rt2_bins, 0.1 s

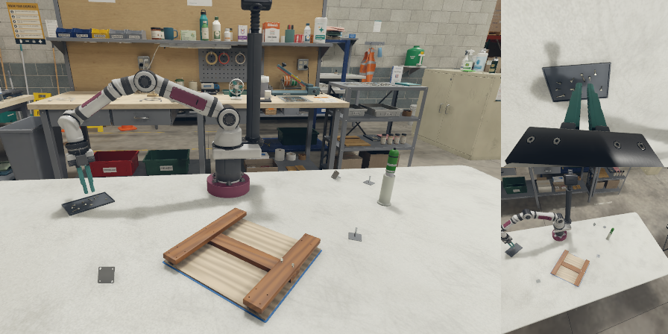R 61 -499 809, 7 9 -99, -46 89 5, 10. Camera 1093 -66 1278, -92 13 -36, 13 99 2

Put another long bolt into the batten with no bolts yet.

0 127 127 129 128 126 142 223
